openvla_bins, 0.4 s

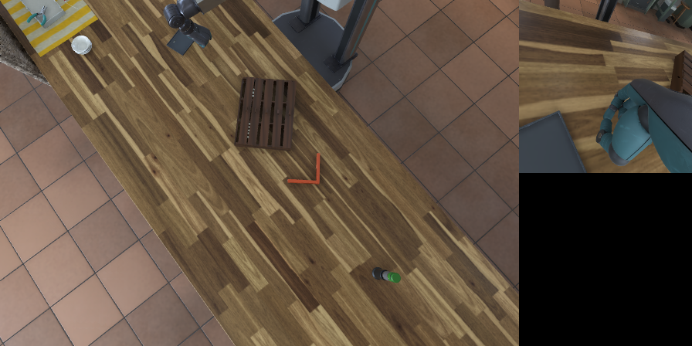R -268 -603 1550, -22 7 97, 97 9 22, 0, tips 18 42 103, 20 54 102, 7 33 77, -8 29 68, -17 31 61. Base. Camera 1434, -2 -21 -98

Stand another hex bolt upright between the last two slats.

176 170 104 122 131 129 0 128 128 128 128 129 129 128 128 128 128 128 128 128 128 128 128 128 128
